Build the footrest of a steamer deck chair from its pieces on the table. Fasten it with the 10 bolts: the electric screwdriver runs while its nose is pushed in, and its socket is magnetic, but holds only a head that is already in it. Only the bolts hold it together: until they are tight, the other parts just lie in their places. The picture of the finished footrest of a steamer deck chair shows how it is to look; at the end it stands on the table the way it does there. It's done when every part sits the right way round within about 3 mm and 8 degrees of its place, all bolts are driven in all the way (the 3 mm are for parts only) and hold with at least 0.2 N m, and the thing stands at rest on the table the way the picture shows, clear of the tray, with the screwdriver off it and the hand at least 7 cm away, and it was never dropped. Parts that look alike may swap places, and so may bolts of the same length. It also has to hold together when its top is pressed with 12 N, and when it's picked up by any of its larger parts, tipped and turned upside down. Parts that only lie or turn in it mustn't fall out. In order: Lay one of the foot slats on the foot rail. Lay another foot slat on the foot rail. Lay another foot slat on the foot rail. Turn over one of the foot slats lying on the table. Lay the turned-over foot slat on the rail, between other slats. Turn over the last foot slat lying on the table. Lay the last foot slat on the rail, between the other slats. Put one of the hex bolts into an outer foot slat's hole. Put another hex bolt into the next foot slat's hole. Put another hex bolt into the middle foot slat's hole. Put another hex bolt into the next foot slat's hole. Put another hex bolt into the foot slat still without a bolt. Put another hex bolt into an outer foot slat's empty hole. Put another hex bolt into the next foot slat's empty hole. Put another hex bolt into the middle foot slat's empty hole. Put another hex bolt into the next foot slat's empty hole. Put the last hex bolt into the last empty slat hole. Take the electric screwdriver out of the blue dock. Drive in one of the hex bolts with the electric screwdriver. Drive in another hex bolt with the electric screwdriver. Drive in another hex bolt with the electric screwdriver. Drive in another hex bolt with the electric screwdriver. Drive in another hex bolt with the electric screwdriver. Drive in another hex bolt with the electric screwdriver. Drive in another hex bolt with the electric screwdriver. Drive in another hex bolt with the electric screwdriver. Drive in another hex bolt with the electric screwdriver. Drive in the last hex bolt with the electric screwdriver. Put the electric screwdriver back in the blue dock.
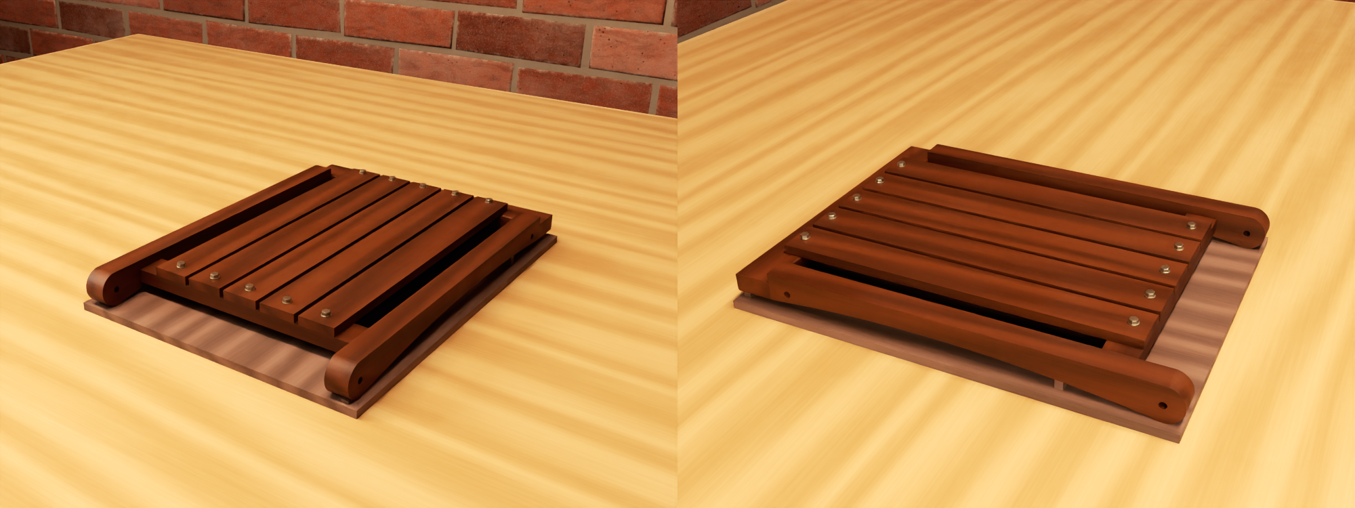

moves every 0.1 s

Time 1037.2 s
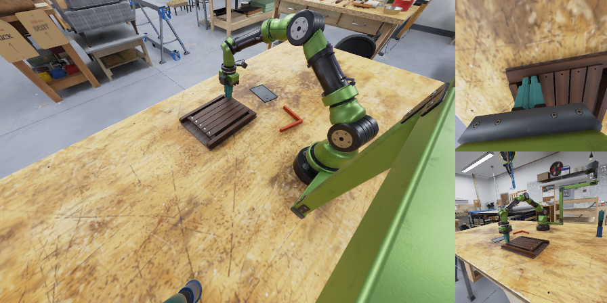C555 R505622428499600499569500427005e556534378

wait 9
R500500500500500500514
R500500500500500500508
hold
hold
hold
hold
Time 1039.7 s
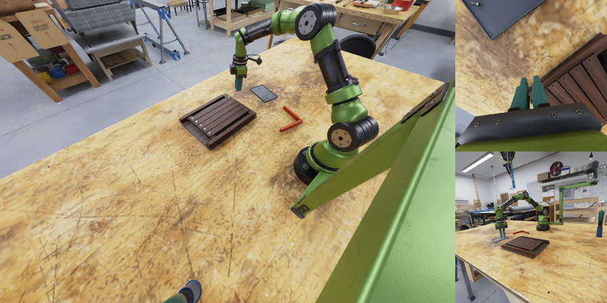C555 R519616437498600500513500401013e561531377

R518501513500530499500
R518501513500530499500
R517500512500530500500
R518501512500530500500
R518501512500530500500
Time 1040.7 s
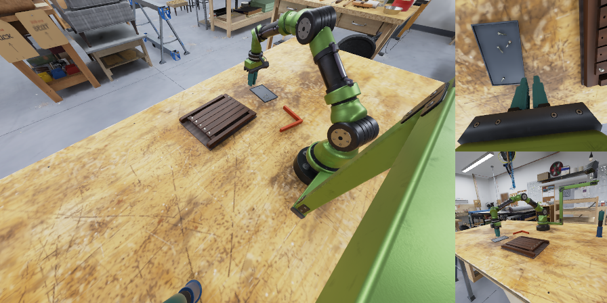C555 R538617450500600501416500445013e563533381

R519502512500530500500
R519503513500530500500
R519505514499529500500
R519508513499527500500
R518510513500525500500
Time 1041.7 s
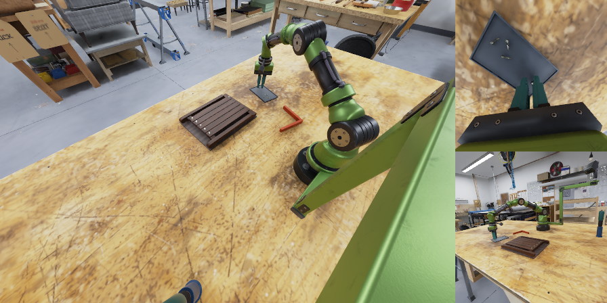C555 R552628459500600500401500515013e565543388

hold
hold
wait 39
R500501500
R500503500500502500500
R500505500500503500500
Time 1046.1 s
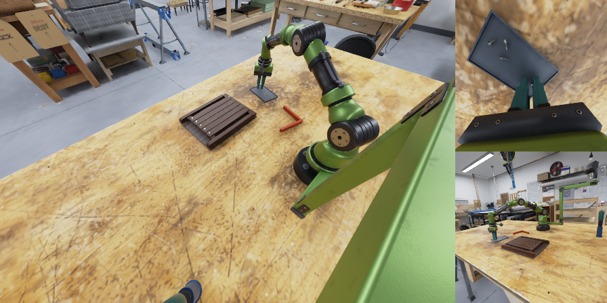C555 R552629459500600500401500516013e564543388

R500505501
R500504501500501500500
R500503500
hold
hold
R500500500500500500494
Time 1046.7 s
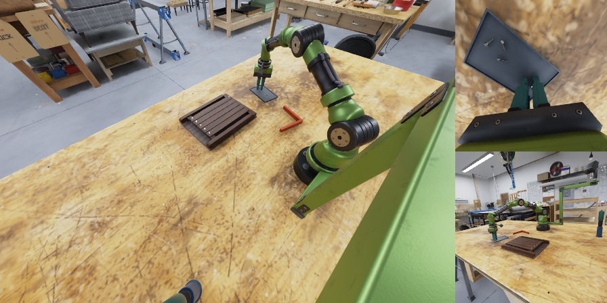C555 R552631459500600500402500518013e564545388

hold
hold
hold
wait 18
R499498500
R500490500
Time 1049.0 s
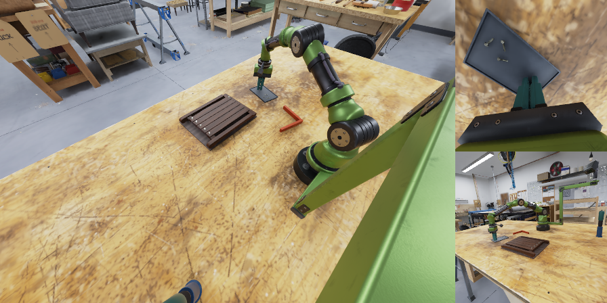C555 R552631459500600500402500518006e564544388

R498480498500501500500
R492471492500504500500
R483470484500507500500
R473477474500509500500
R467486465500511499500
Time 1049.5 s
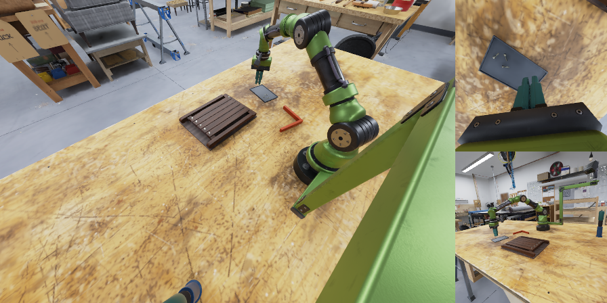C555 R545618453500600500404500527006e561535381

R464492462500513499500
R464496462500514500500
R463498462499514500500
R462499462499515500500
R463498462500515500500
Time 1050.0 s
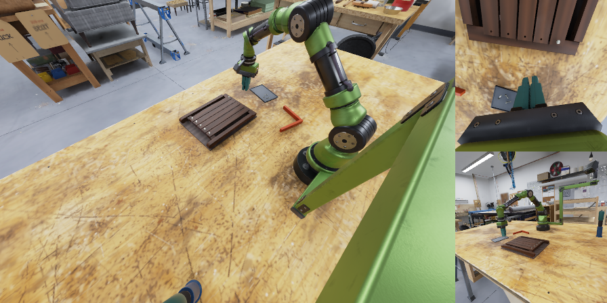C555 R525615433501600500414500550006e551526367

R464497461500514500500
R464497461499513500500
R466499463499512500500
R468502466500510500500
R473506471500508500500
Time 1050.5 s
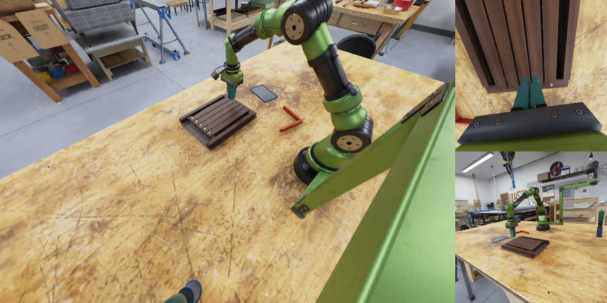C555 R507615413500600500427500569006e544523354

R480513479500505500500
R487517487500503500500
R493516493
R498512498
R500507500
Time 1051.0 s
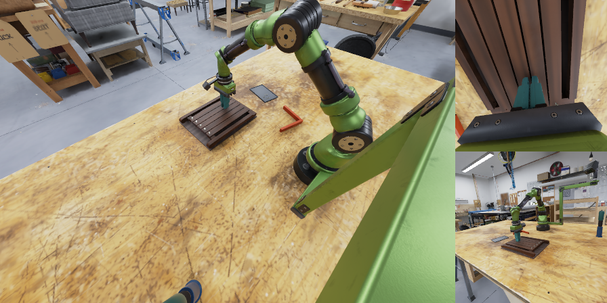C555 R500621407501600500431500573006e539526352

R500504501
hold
R500501500
hold
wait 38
R500501500500501500506
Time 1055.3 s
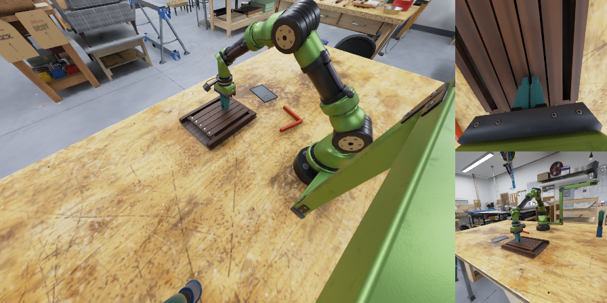C555 R500623407500600500431500573006e539526352

hold
R500500500500500500500
hold
hold
R502501503
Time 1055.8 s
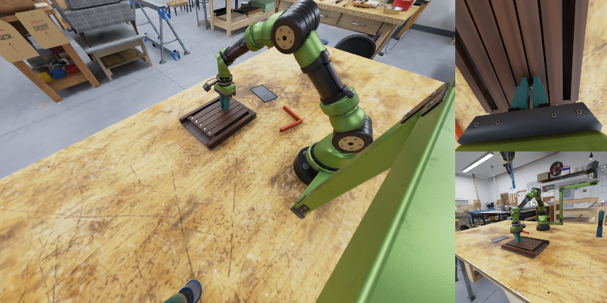C555 R500623407500600500432500573012e539526352

R505501506
R507501507
R507501506
R505500504
R502500502
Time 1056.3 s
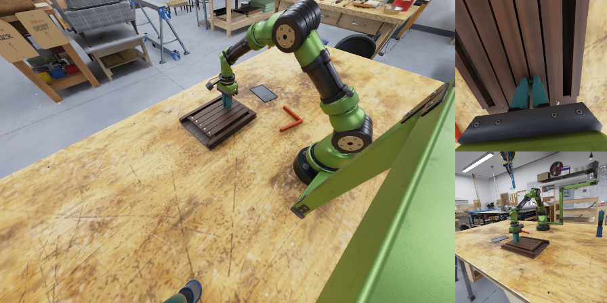C555 R503624410500600500432500573012e540526354

hold
R500500500500500500488
R500500500
hold
R500501500
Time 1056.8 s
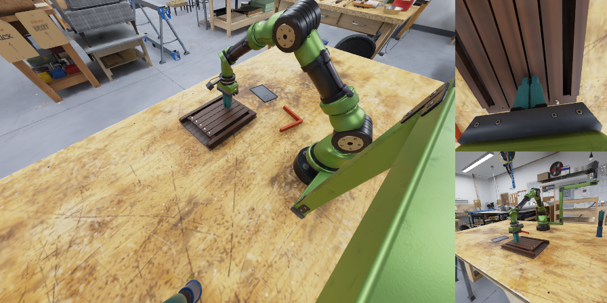C555 R503623410500600500432500573005e540526354

hold
hold
hold
hold
hold
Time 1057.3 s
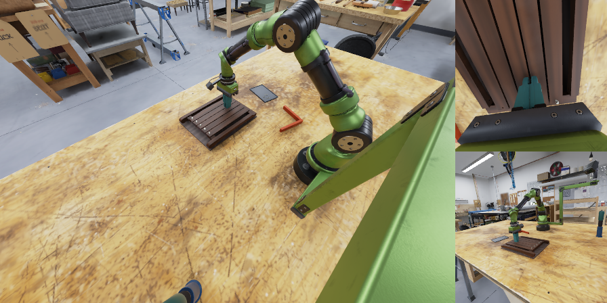C555 R503623410500600500432500573005e540526354

hold
hold
hold
hold
hold
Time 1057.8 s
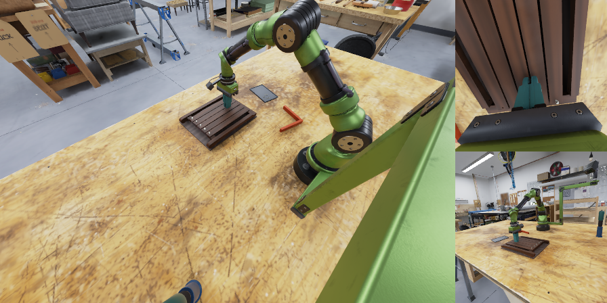C555 R503623410500600500432500573005e540526354

hold
hold
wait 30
R502500501
R504499503
R507497507
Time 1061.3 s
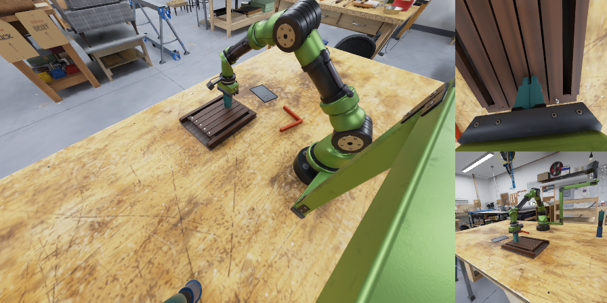C555 R504623410500600500432500573005e540526354

R509496509
R510494510
R511493510
R511492511
R510492511
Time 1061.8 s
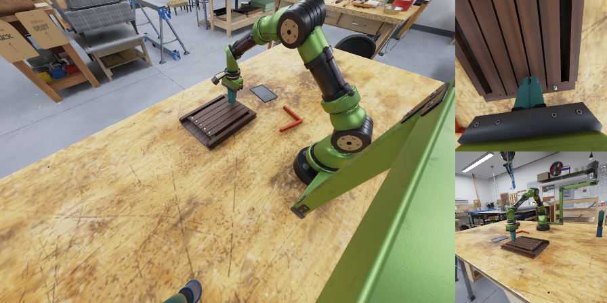C555 R509620416500600500432500573005e543525357

R508493511
R506495511
R503498512501500499500
R501501512
R499503510501500499500
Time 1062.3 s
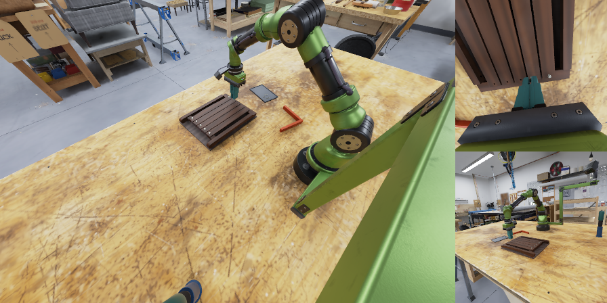C555 R512618422501600501432500573005e544526360

R499504507
hold
R500501501
hold
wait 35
R499501499
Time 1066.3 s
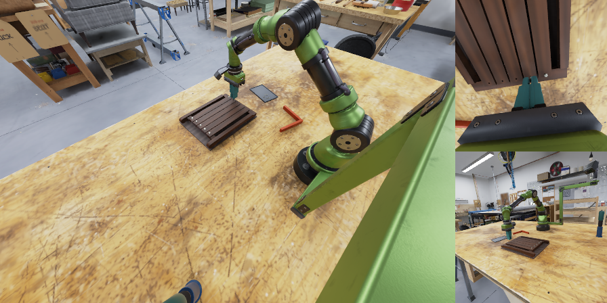C555 R512619424502600501432500573005e543528361

R499502499
R500502499
R500502500
hold
hold
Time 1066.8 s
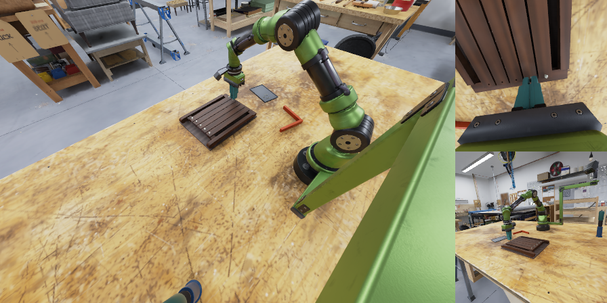C555 R512620423502600501432500573005e543528361

hold
R500501501
R501501501
R502501500
hold
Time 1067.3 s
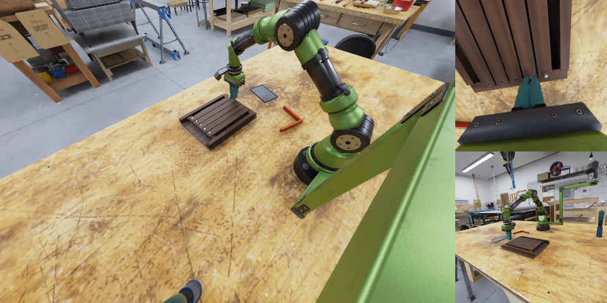C555 R512620423502600501432500573005e543528361

R500501499
R500503500
R500504500
R500504500
R499503500
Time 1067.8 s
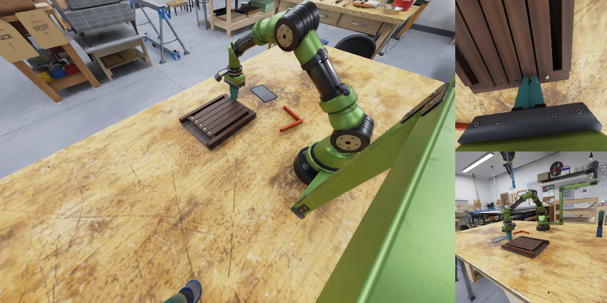C555 R512622423502600501432500573005e543529361

hold
hold
R500500500
hold
hold
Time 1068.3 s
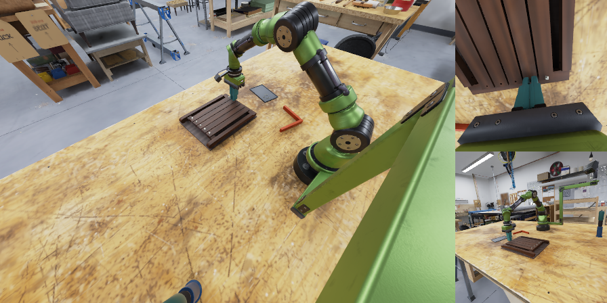C555 R512622423502600501432500573005e542529361

hold
hold
hold
hold
hold
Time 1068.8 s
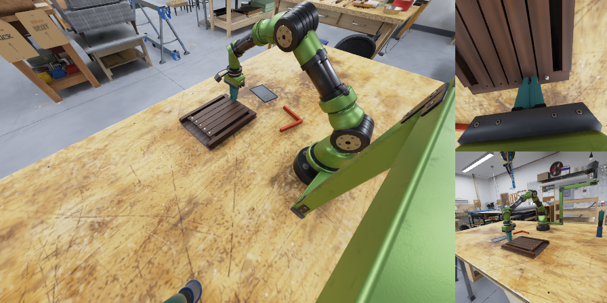C555 R512622423502600501432500573005e543529361

hold
hold
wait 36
R500500500500500500515
R500500500500500500508
hold
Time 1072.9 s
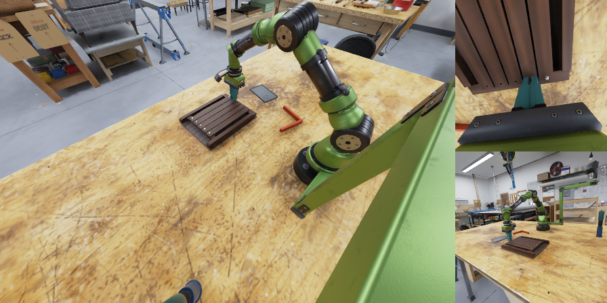C555 R512622423502600501432500573010e543529361

hold
hold
hold
R501497500
R503490501500501500500
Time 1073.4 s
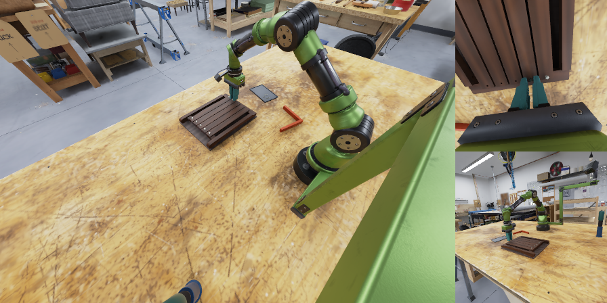C555 R512621423502600501432500573013e543529361

R511485505500505500500
R525486511500513500500
R538491515500521500500
R545497518500527501500
R546501520499530501500
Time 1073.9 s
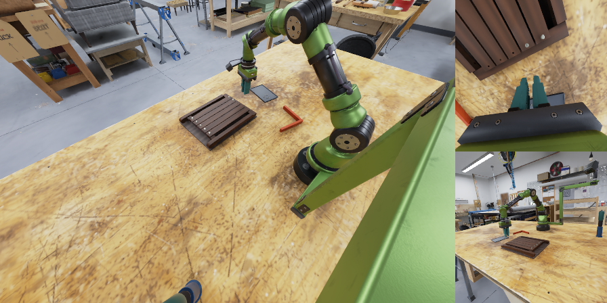C555 R529616430501600501460500592013e548525362

R543502520499531501500
R542502519500532500500
R544503517500532500500
R544505516500530500500
R541509516500527500500
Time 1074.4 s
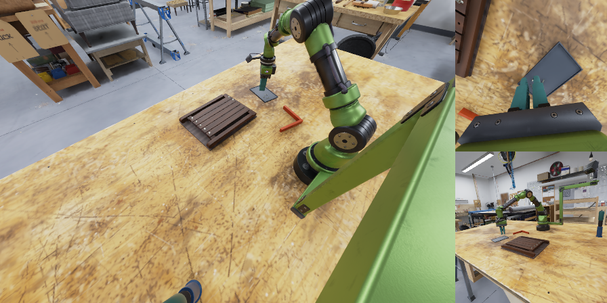C555 R550618439501600500511500599013e553527369

R534513514500522500500
R524518511500516500500
R515519507501510500500
R507517503
R503513500500501500500
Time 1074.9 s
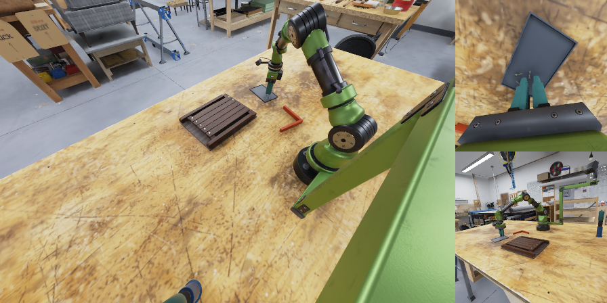C555 R562627443500600500537500593013e555532375

hold
R500502500
hold
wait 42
R500500499500501500500
R500500499500502500500
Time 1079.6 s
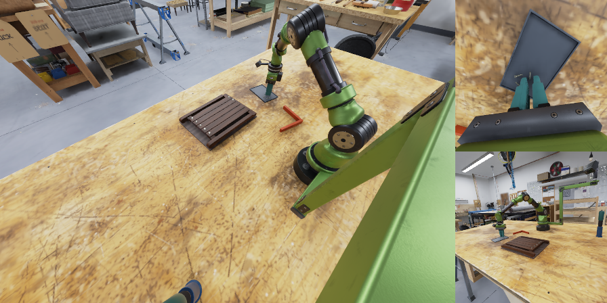C555 R562628443500600500538500593013e554533376

R500501499500503500500
R500503499
R500505499
R500505499
R500505499
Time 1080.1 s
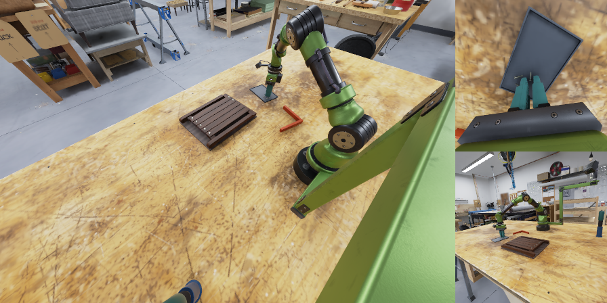C555 R562630443500600500540500592013e554534376

hold
hold
R500500500500500500494
hold
hold
hold
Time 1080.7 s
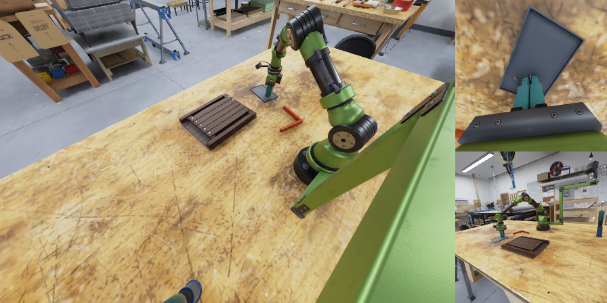C555 R562630443500600500540500592006e554534376

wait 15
R500497500
R500489500
R497480498500497500500
R490473494500491500500
R481472488500484500500
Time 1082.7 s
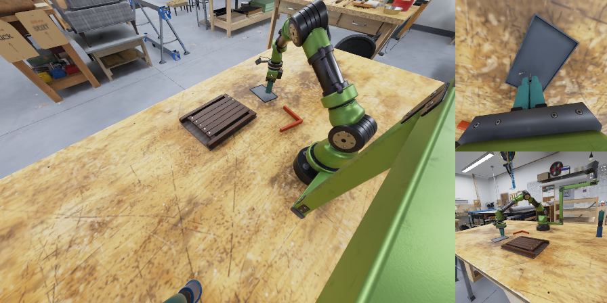C555 R561625442500600500537500593006e554530373

R470477481500477500500
R462485477500473500500
R459492477500471500500
R459496478500471500500
R459498478500471500500
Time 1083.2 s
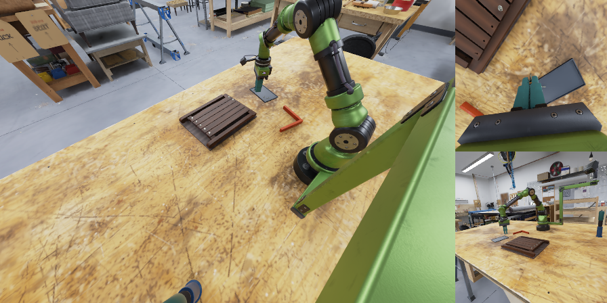C555 R541615431500600500487500599006e552522362

R460498479499471500500
R461499479499471500500
R461500479500471500500
R459500477500471500500
R459499477500474500500
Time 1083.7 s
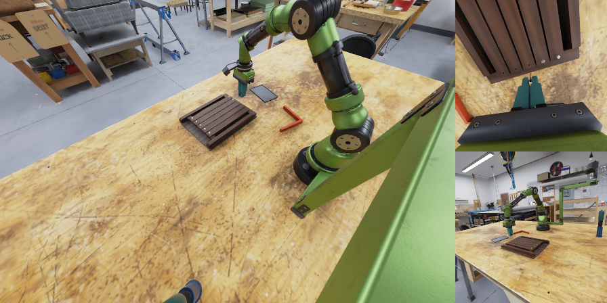C555 R519615419501600500437500578006e548521357

R463502479500478501500
R469507482500482501500
R477513487500488500500
R486516493500493500500
R494515497
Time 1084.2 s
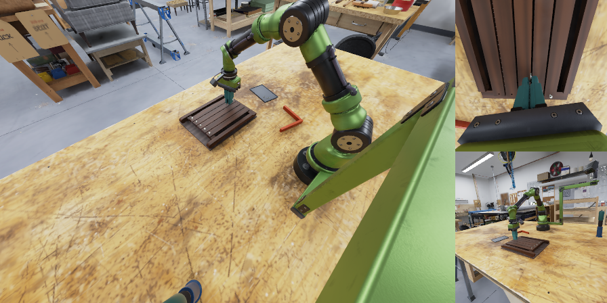C555 R505619412501600500418500557006e543524355

R498511500
R500506501500500500500
R500502501
R500501500
hold
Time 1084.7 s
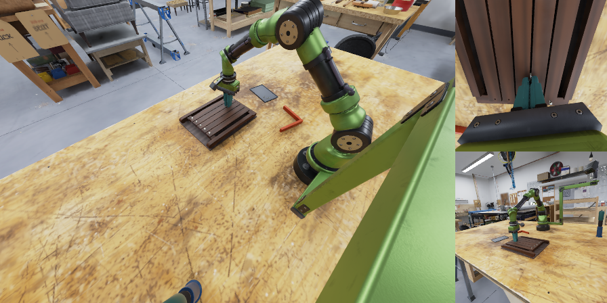C555 R504623411500600500417500556006e542526356

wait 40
R500500500500500500506
hold
hold
hold
hold
hold
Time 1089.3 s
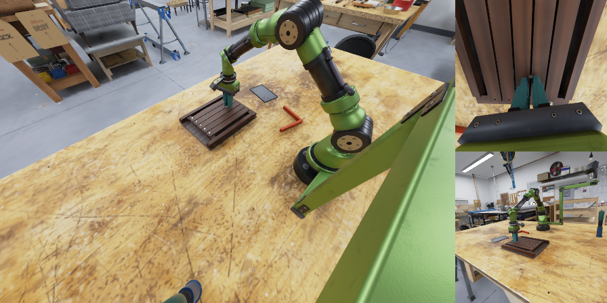C555 R504623411500600500417500556012e542526356

hold
R500501499500505500500
R499502498500512500500
R498502497500515500500
R498501497500514500500
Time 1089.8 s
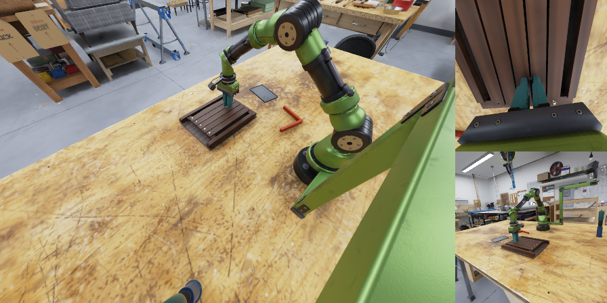C555 R504623411500600500426500567012e541526355

R499500498500509500500
R500500499500504500500
hold
R500500500500500500488
hold
